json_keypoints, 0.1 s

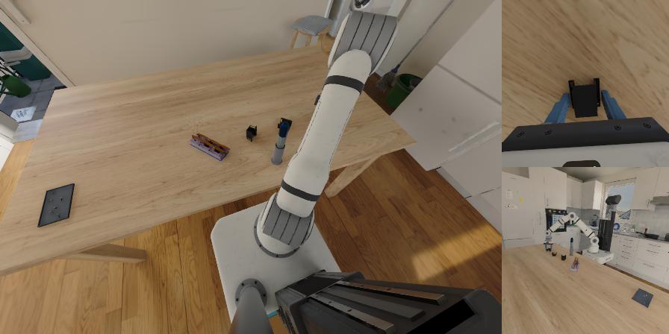R 476 -419 781, 0 -1 -100, -67 74 0, 56. Base. Camera -13 126 1397, 48 -18 -86, -35 -94 0
{"arm": {"points": [476.5, -418.5, 900.5, 501.4, -447.2, 780.6, 450.6, -391.3, 780.5]}, "base": [0.0, 0.0, 0.000]}

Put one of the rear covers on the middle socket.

{"arm": {"points": [476.5, -418.4, 900.3, 499.8, -445.4, 780.4, 452.4, -393.2, 780.2]}, "base": [0.2, 0.0, 0.000]}
